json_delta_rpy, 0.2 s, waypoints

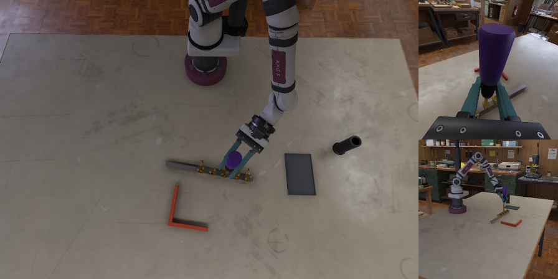R 453 66 162, 66 -55 -51, -64 -77 0, 29. Camera 559 9 781, -30 1 -95, -1 100 1

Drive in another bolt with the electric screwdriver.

{"arm": {"position": {"x": 0.0, "y": 0.0, "z": -1.4}, "grip": 0.00}}
